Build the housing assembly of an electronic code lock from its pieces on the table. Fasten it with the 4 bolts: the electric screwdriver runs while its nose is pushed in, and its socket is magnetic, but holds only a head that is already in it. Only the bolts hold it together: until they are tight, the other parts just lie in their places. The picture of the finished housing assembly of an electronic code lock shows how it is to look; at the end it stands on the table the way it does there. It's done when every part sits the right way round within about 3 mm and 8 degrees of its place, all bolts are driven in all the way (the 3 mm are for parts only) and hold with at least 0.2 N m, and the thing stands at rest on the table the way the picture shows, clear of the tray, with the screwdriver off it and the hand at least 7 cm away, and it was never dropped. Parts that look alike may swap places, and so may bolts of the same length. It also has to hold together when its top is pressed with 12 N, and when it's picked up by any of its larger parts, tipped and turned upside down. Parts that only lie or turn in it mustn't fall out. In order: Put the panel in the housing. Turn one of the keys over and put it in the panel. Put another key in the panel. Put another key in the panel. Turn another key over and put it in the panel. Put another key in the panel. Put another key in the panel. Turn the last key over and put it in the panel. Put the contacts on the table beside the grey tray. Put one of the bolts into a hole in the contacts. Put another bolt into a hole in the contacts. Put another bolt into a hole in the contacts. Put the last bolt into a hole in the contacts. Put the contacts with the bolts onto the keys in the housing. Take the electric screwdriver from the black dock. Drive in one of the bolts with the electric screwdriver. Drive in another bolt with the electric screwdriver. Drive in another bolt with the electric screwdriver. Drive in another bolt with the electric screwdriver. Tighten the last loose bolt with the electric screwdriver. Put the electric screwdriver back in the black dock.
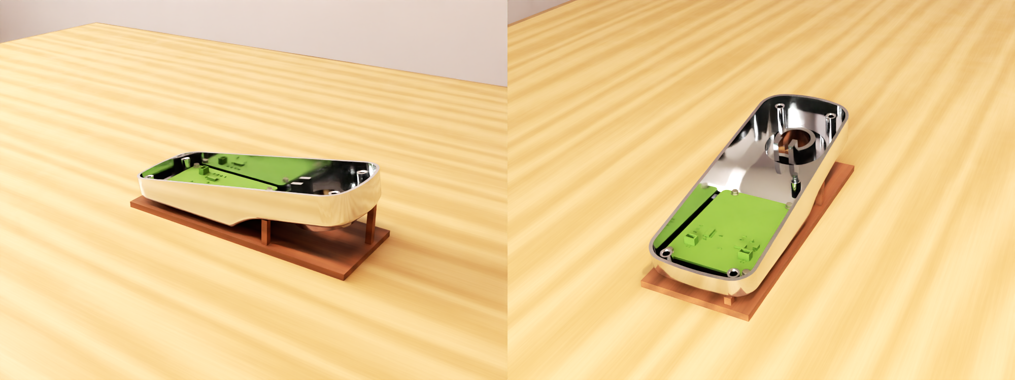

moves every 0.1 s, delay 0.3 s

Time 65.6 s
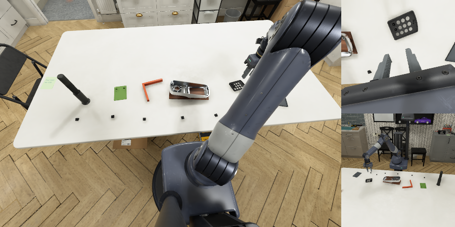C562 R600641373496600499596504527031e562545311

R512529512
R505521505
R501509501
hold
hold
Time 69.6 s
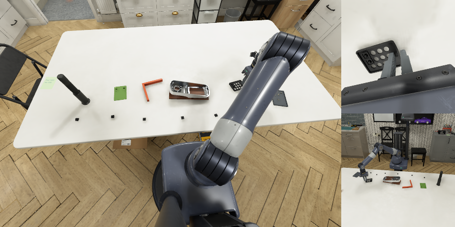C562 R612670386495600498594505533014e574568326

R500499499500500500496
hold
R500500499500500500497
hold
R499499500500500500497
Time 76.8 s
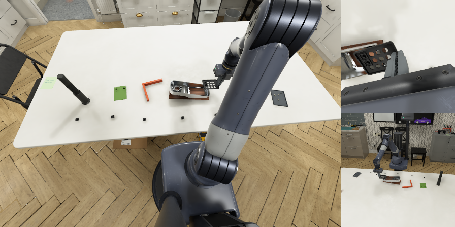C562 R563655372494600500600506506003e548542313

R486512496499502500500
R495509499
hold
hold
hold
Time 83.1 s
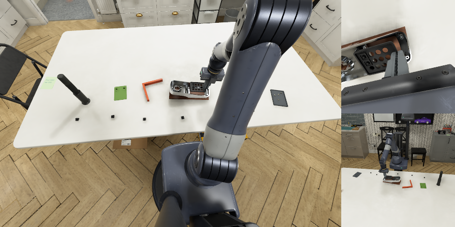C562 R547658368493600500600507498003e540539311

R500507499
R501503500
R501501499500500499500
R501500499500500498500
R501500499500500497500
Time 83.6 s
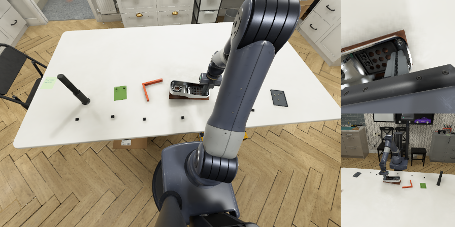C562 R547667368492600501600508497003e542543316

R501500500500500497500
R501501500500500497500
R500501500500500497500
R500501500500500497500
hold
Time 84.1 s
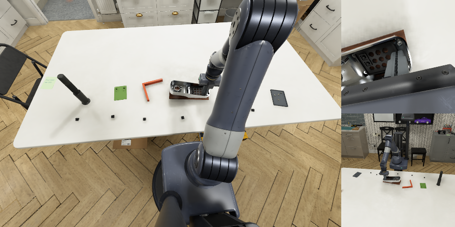C562 R548668368496600501600504497003e541543316

R501500500500500499500
hold
hold
hold
hold
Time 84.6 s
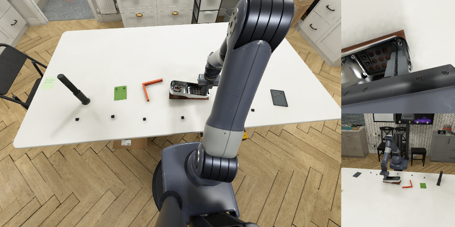C562 R548668368500600501600500497003e540543316

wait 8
R501500500500500500514
R501500500500500500506
hold
R500500500
hold
R500494500
R500488499
R500479499
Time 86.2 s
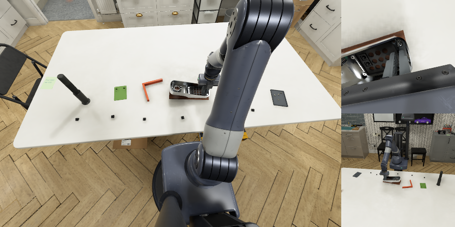C562 R548668368500600500600500497008e540543316

R501473499
R501468499
R500466499
R500470500
R500478500
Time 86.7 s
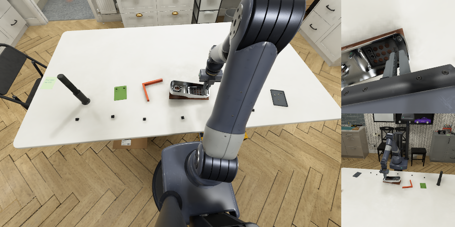C562 R548658368500600501600500497008e539539311

R500488500
hold
hold
hold
hold
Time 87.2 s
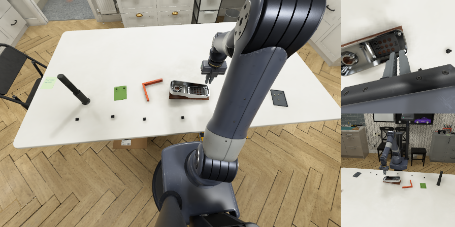C562 R548646368500600501600500497008e538535303

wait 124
B500501500
B500507500
B500520500
B500534500
B500546500
B501553500
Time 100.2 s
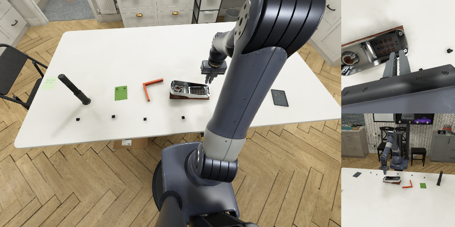C562 R546647368500600501600500497008e537535303

B501558500
B500559500
B500558500
B500550500
B501541500
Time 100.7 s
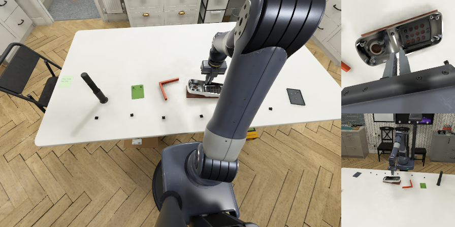C563 R551642370500600501600500496008e544530306

B500529500
B500515500
hold
hold
hold
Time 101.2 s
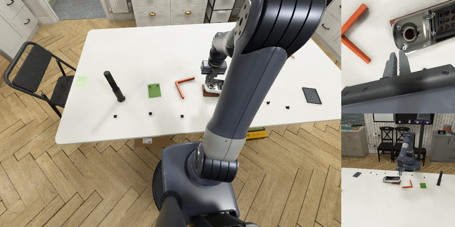C562 R551643373500600501600500497008e542531308

hold
hold
hold
hold
hold
hold
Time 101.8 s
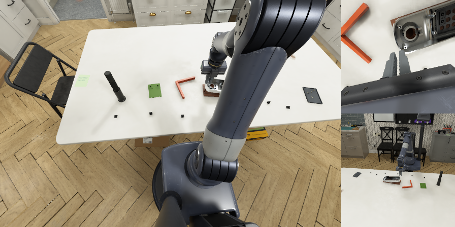C562 R552643373500600501600500497008e542531309

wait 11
R501500499500500500503
R509501495497499499500
R519502490494497498504
R530503485490495497500
R538504480487494497504
R543505477485494497500
R545505477485493496505
R545506478485493496500
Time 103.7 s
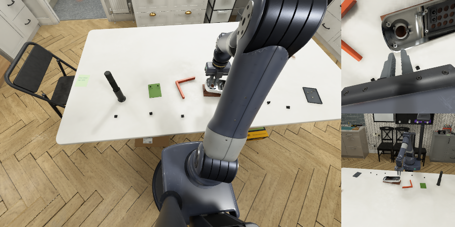C562 R559644369503600492600497502015e544532310

R544506479484494497504
R544507480484494497500
R545507479484493497504
R545506479484493498500
R544506479484494498503
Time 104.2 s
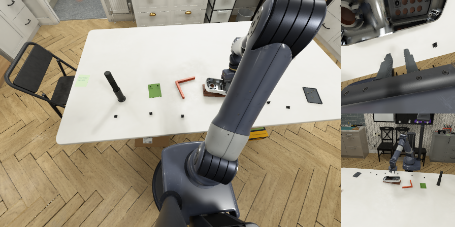C562 R583647357511593465599494515028e554538318

R544507478485495498500
R541507479486495499500
R530511484489496499500
R515516492494498499500
R506512497
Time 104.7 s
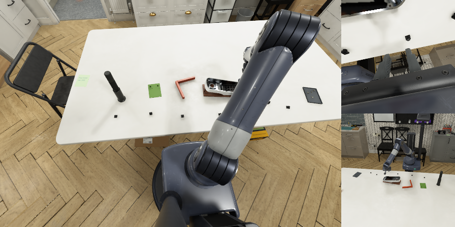C562 R607651346519579441596498528035e566549325

R502505499499499500504
hold
hold
R499499499501500499497
hold
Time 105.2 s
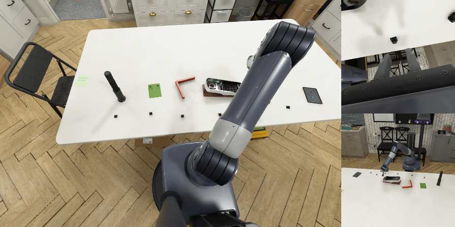C562 R616657341521571433595501531035e572556329

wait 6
R500499500
hold
hold
hold
hold
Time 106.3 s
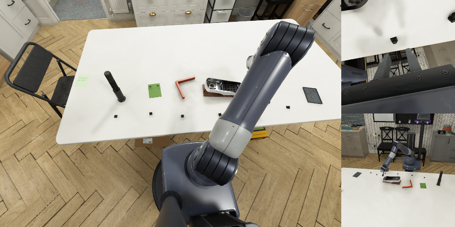C562 R616657341522572434595500532036e572556329

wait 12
R500500499500500500497
R499505498500500500496
R499512496500501500508
R499516496500501500497
R500516496
R500513497500500500497
R500509497
R500504498500500500497
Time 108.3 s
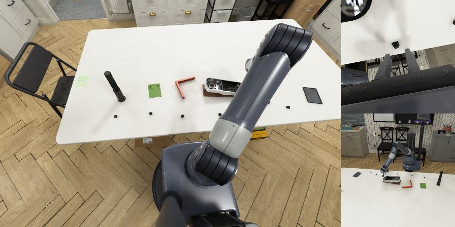C562 R616661340521572433595500531029e573558330

hold
R500500500500500500497
hold
R500499499500500500497
hold
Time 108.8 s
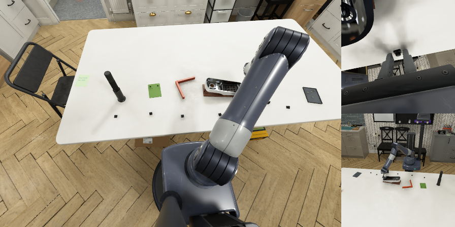C562 R616665339521571433595500531023e574560331

R500499499500500500497
hold
R500500500501500500497
hold
hold
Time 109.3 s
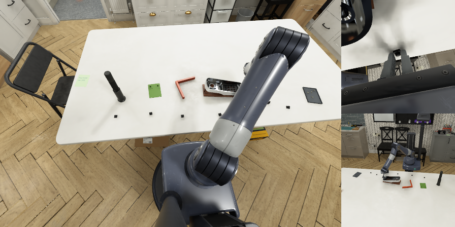C562 R616665339521571433595500531015e574560331

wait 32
R499497500501500501500
R497488501505500502500
R495482503512500504500
R490488506524499509500
R485497510533499513500
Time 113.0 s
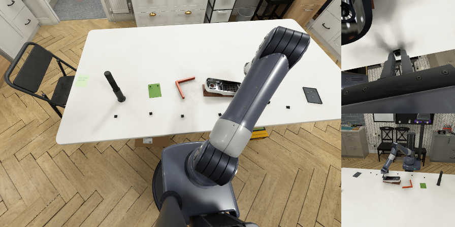C562 R616665340521572434595501531015e574560331

R482499513539500515500
R482500514539500515500
R483500514538499514500
R485500513535499512500
R487499511531500511500
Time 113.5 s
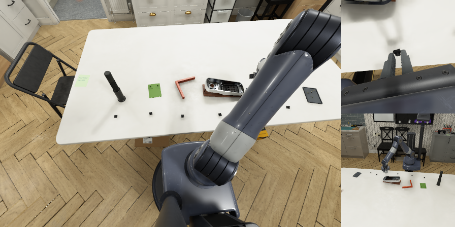C562 R610661344506597475595503532015e571542314

R489499509527500510500
R490499509526500509500
R490500508524500508500
R491505507521500507500
R494510506516500505500
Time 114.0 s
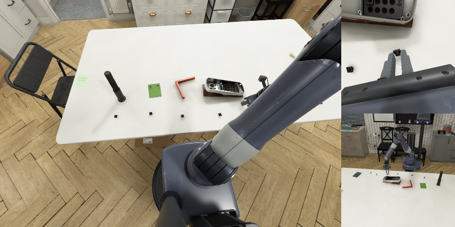C562 R603660351485593535594502535015e575536300

R497512503509500503500
R498510500
R499505500501500500500
hold
R500500500
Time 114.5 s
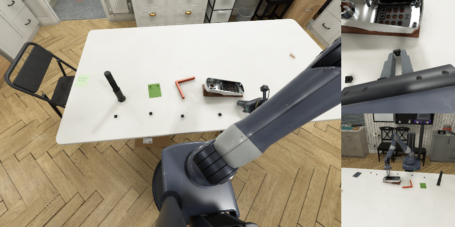C562 R599664354476575562594501535015e585542300

hold
hold
R500499500500500500511
hold
R499500499
R499500499
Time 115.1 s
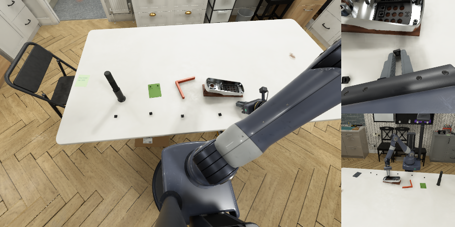C562 R599666354476574562594500535015e586544300

R500498500499500500500
R500490500497500499500
R500483499493500497503
R499485498486499495500
R500492497480499493503
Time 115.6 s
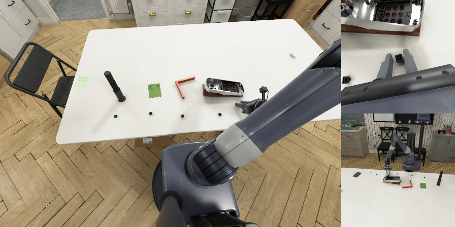C562 R599665354476575562594501535026e586543300

R501496498478500492500
R501497498477500491500
R502497497477500491500
R503497496477501491504
R502498496480501492500
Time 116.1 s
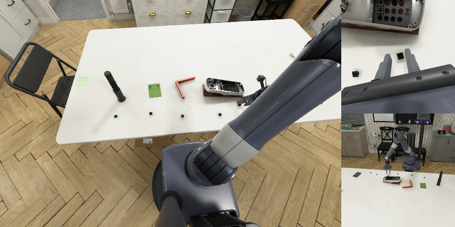C562 R599659353486592535594501535032e573536300

R502498497483500493500
R501498498490500496500
hold
R500500499
hold
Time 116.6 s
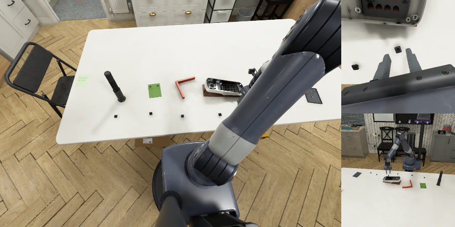C562 R600658352499600500594501535036e566536307

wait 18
R500501500500500500497
R499508500500499500496
R499516501500498500497
R499518501501498500500
R500514500501498500497
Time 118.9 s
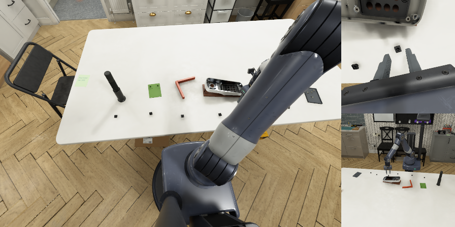C562 R600658352499600499594501535033e566536308

R500508499
R500502499500500499497
hold
R500499500500500500497
hold
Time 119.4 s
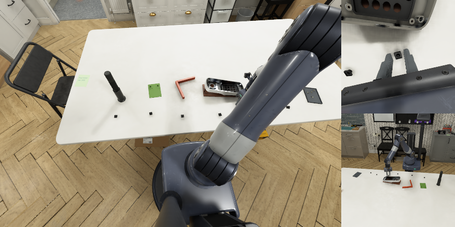C562 R600666352499600500593501538027e569540312

R500500500500500500497
hold
R499499499500500500497
hold
R500499500500500500497
